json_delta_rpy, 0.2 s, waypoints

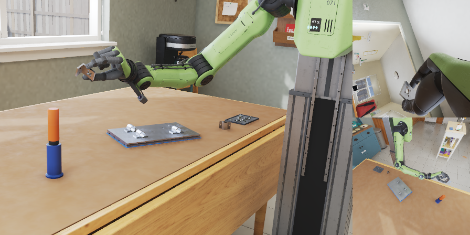R 654 -422 301, 94 -30 -17, 32 56 76, 14, tips 15 27 124, 15 66 125, 7 45 63, -10 43 56. Base. Camera 1425 336 466, -82 -52 -25, -55 83 5

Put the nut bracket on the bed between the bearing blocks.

{"arm": {"position": {"x": -5.2, "y": -1.3, "z": -11.5}, "rotation": {"roll": 1.2, "pitch": 0.9, "yaw": 0.5}, "grip": 0.00, "thumb": {"thumb_x": 0.6, "thumb_y": 11.1, "thumb_z": -2.8}, "index": {"index_x": 2.0, "index_y": -10.8, "index_z": -2.8}, "middle": {"middle_x": 0.0, "middle_y": 0.0, "middle_z": -0.1}, "ring": {"ring_x": 0.0, "ring_y": -0.6, "ring_z": 0.5}}, "base": {"forward": -0.1, "left": 0.0, "turn_left": 0.0}}
